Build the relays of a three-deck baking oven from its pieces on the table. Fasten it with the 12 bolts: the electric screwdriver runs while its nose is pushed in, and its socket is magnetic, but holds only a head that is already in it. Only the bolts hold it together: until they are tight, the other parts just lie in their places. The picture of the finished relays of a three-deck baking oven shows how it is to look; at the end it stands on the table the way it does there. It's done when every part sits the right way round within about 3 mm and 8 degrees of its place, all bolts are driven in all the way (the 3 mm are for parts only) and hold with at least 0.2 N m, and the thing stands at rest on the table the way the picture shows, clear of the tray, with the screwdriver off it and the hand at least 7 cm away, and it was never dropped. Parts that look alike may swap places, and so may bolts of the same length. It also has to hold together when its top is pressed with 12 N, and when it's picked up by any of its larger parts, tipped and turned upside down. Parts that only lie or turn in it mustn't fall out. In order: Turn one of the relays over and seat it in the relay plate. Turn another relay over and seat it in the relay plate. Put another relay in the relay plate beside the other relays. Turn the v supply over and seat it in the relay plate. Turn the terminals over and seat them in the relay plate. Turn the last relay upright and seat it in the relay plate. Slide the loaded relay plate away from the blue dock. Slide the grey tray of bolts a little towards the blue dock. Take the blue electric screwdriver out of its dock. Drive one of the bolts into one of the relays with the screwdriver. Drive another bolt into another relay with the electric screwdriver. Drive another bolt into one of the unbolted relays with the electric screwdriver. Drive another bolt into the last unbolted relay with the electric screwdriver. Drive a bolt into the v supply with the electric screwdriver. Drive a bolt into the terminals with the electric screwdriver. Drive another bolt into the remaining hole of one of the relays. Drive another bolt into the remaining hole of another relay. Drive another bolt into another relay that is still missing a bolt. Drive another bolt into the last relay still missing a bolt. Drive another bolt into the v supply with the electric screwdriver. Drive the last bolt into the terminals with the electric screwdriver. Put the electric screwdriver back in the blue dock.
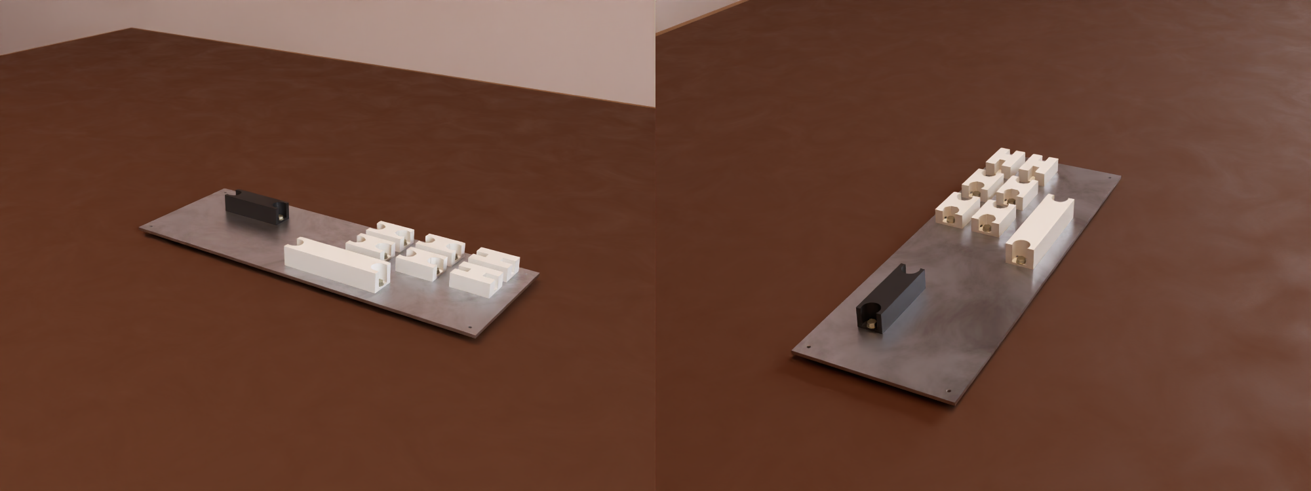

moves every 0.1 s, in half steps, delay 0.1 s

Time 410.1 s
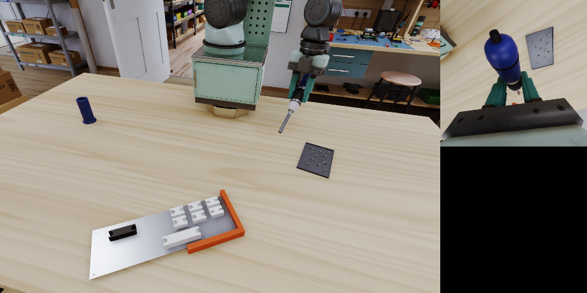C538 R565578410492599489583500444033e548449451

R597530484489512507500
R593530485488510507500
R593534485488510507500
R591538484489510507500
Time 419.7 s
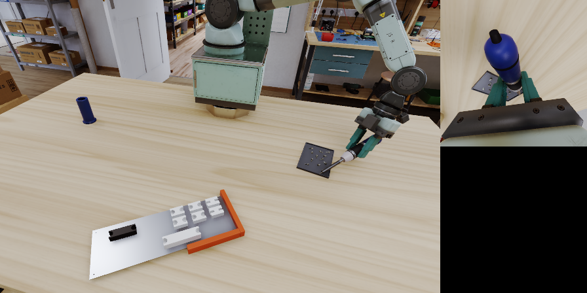C538 R609611388470594487541500409033e588502444

R505500474499524498500
R503500474501524498500
R503500474501526496500
R502500475499526498500
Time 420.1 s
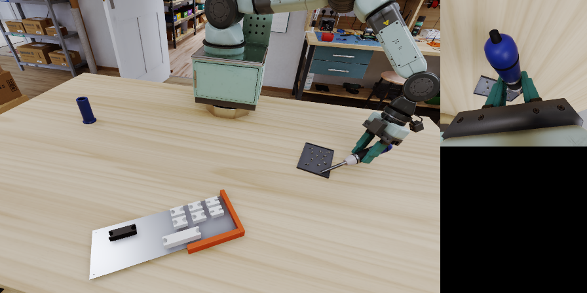C538 R611611382468594493523500403033e587509438

R500500475499524498500
R497500474499524498500
R496500476499522498500
R492500479499522498500
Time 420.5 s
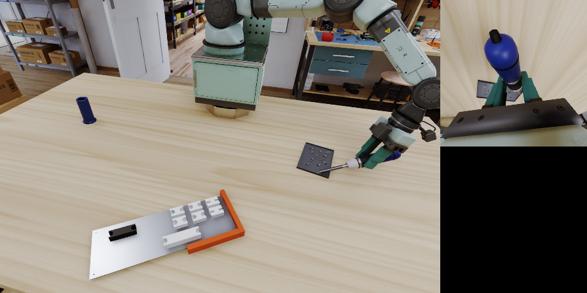C538 R610611377467594499504500400033e585515432

R491498484499518496500
R489500490499512498500
R489500499499506498500
R489500505
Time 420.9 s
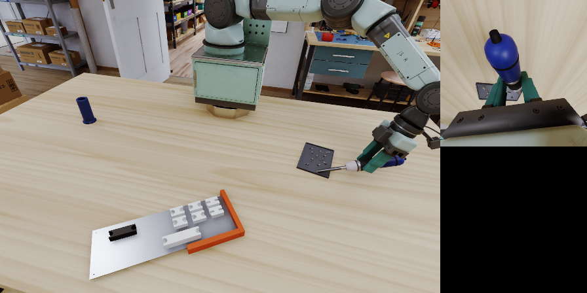C538 R608611373468595503490500400033e583517428

R491500506
R489502507
R489500505
R491500505
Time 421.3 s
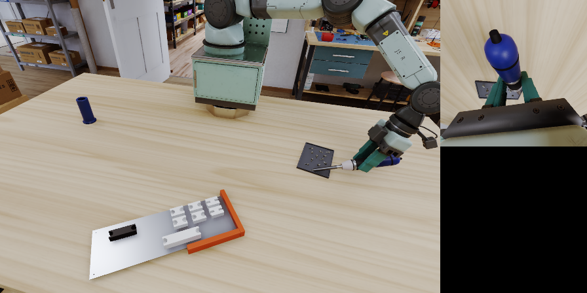C538 R606611374467594503490500401033e583514430

R491500506
R491500506
R491500505
R489500505
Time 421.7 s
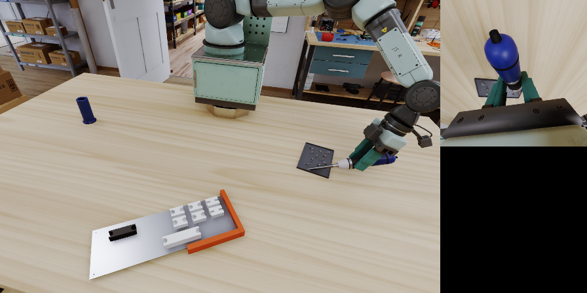C538 R603611376468595503490500401033e583512431

R489500505
R488500503
R490500501501502498500
R491500498499504498500
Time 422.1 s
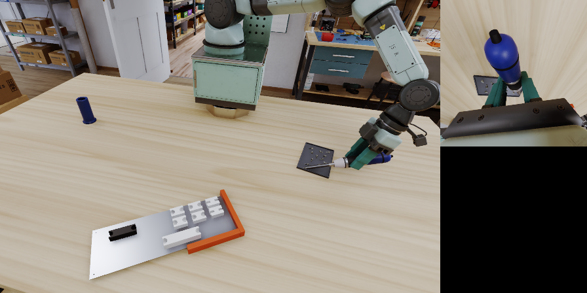C538 R601611377467594503490500401033e583509431

R493500498
R494498500
R494498500
R494500500
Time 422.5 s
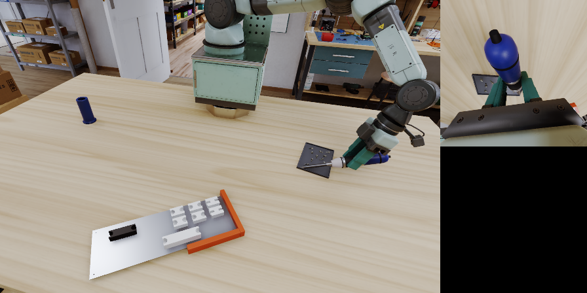C538 R599611377468595504487500401033e583508431

R496500501
R496500501499498498500
hold
R496500499
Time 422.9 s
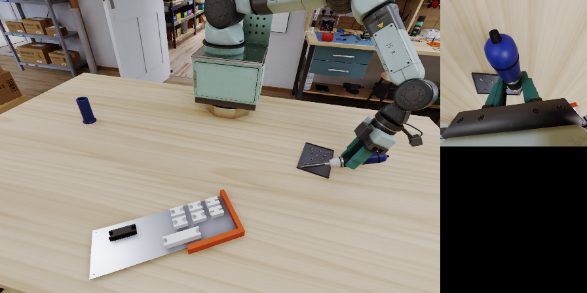C538 R598611377468595504487500401033e583507431

hold
R496500499
R496500499
R494500500
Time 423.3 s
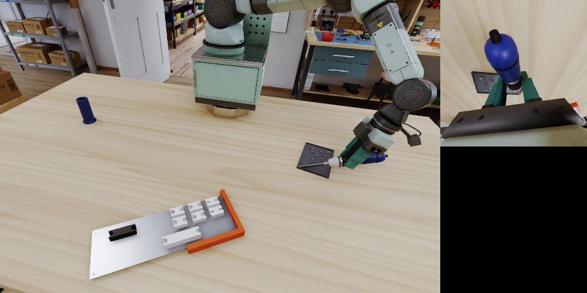C538 R597611377468595505487500401033e583507431

R492502500
hold
hold
R493502498
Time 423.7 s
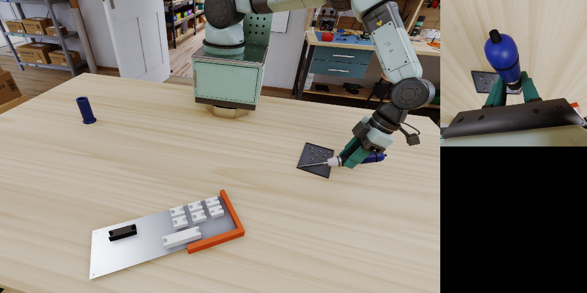C538 R597611378469595504487500401033e583506431

hold
hold
R494502500
R496500499
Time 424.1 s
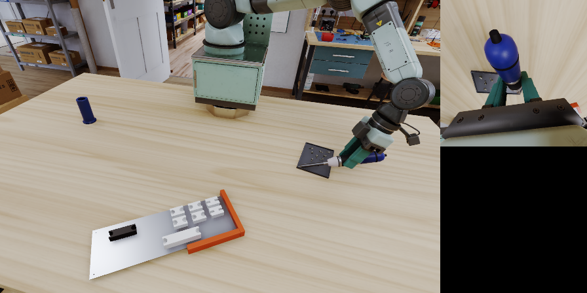C538 R597611378469595504487501401033e583506431

R504494499
R510484497
R512468497
R510462497
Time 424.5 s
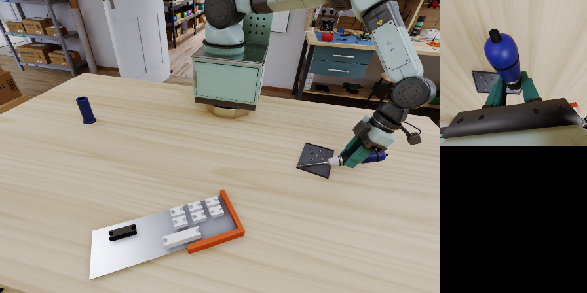C538 R597609377469595504488500401033e583505432

R504476499
hold
hold
hold
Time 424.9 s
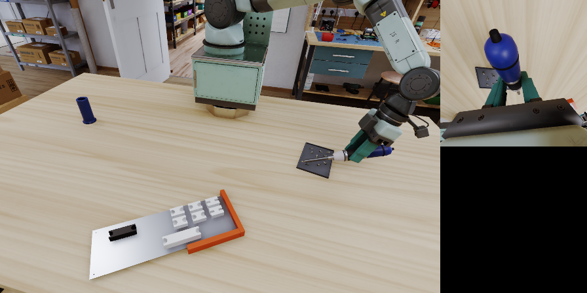C538 R599605377469595504488500401033e582502432

hold
hold
hold
hold
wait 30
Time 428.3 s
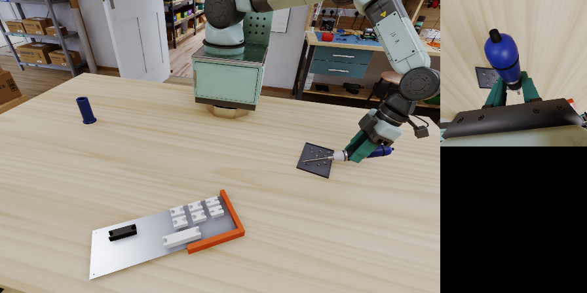C538 R599605377469595504488500401033e582503432

hold
hold
hold
hold
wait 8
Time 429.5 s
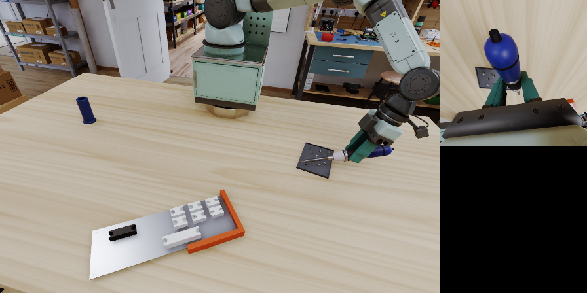C538 R599605377469595504488500401033e582503432

hold
hold
hold
hold
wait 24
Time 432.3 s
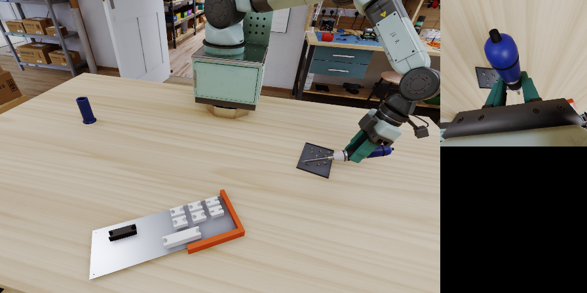C538 R599605377469595504488500401033e582503432

hold
hold
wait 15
R487490489498500494500
R469480477498498486500
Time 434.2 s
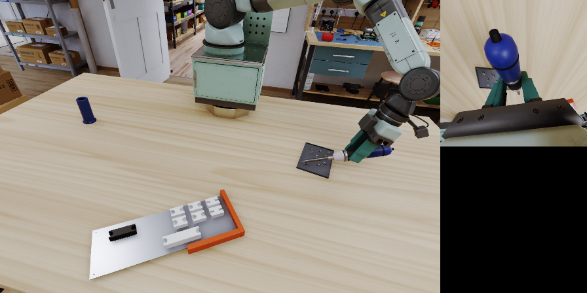C538 R599605377469595504488500401033e582503432

R451472463499498480500
R434466454497498474500
R426464449498496469500
R422462446498496469500
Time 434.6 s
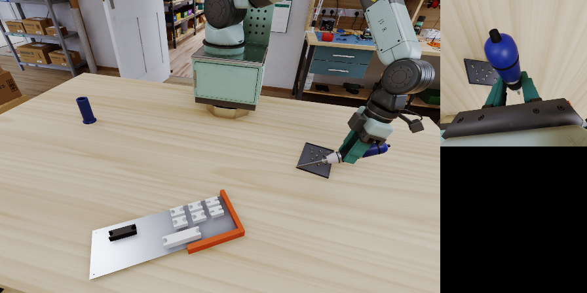C538 R589600370483599502489500401033e574491427

R422464446498498469500
R422466448496498470500
R421468453497496472500
R416470456499496471500
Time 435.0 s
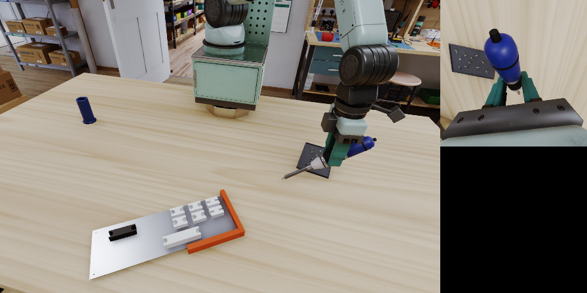C538 R572592358506600499492500400033e552478416

R411470460500498469500
R410472464500498469500
R411474470498496469500
R408476473498496469500
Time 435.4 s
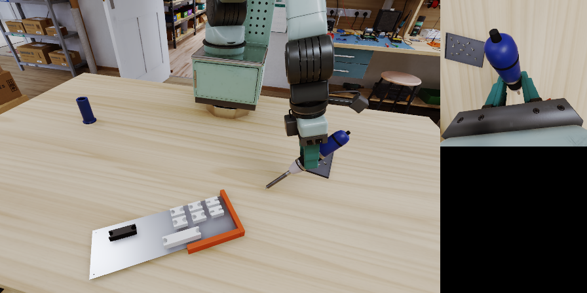C538 R552586349529596499495501400033e527473407

R406478480499496471500
R405480484500496471500
R404482488500498469500
R402484491500498469500
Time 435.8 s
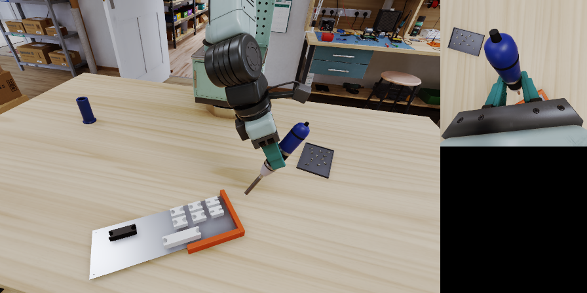C538 R532582344549587499498500400033e502474403

R405486492499496471500
R398486492499496471500
R401488493500496471500
R403492493500496471500
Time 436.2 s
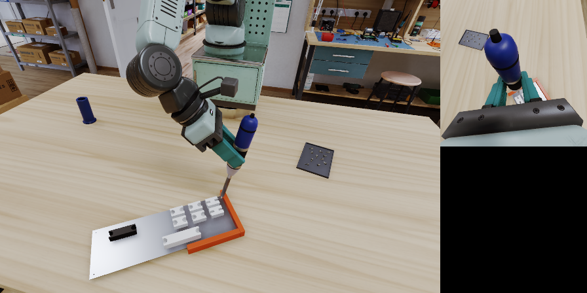C538 R510578342568574500500500400033e481482403

R426506495500498477500
R449520497500500485500
R479518497
R493506498
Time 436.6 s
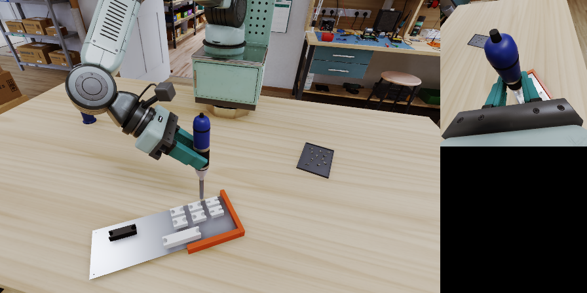C538 R494580341579561502502500400033e468495402

R499500498500500500500
hold
hold
hold
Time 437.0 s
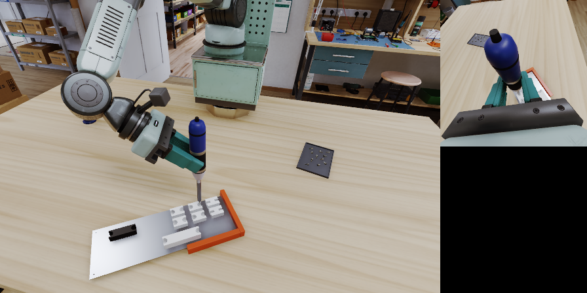C538 R493581341579561502502500400033e467496401

hold
hold
hold
hold
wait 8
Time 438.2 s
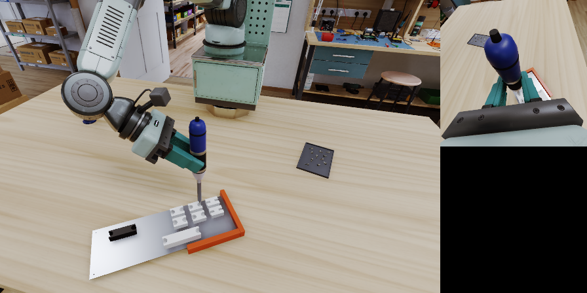C538 R493581341579561502502500400033e467496401

hold
hold
hold
hold
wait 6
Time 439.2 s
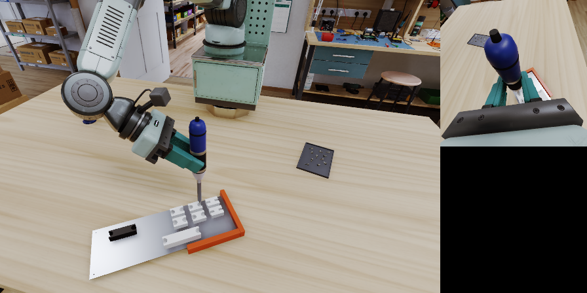C538 R493581341579561502502500400033e467496401

hold
hold
hold
hold
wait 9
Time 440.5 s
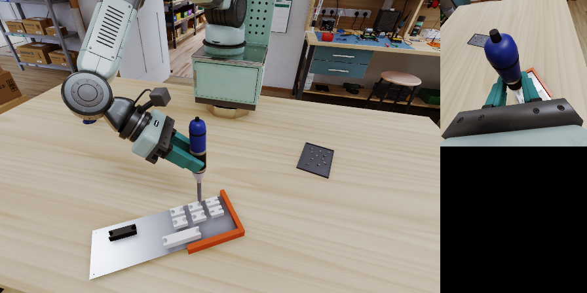C538 R493581341579561502502500400033e467496401

hold
hold
hold
hold
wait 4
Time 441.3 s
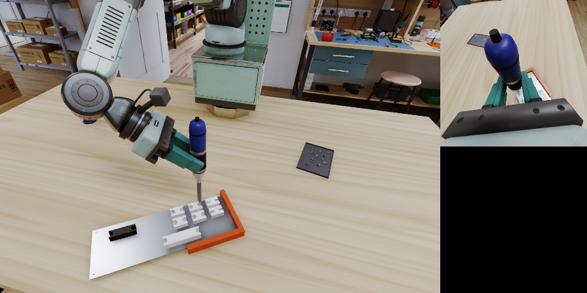C538 R493581341579561502502500400033e467496401

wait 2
R500500500
R501504502
R499508502
R498510501
R498510501
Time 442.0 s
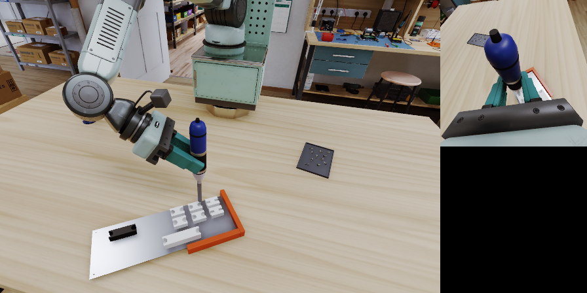C538 R493582341579561502502500400033e467497401

R500510500
R500508500
R500506500
R500504500
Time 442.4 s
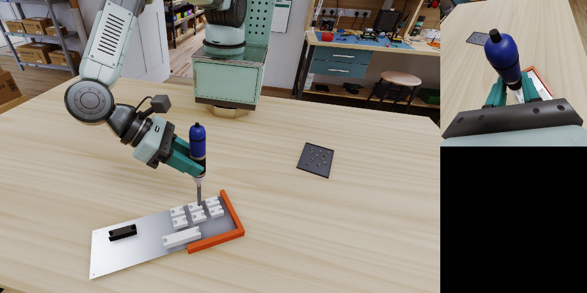C538 R493584341579561502502500400033e467498401

R500504500
R500504500
R500506500
R500504500
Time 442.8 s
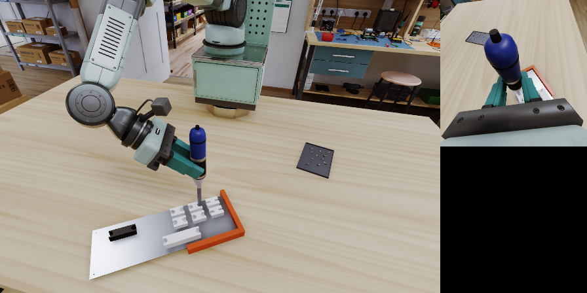C538 R493586341579561502502500400033e467499400

hold
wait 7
R500500500
R500504500
R500506500
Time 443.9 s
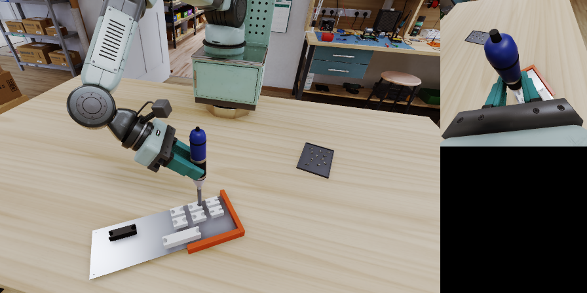C538 R493586341579561502502500400033e467500400

hold
R500508500
hold
R500508500
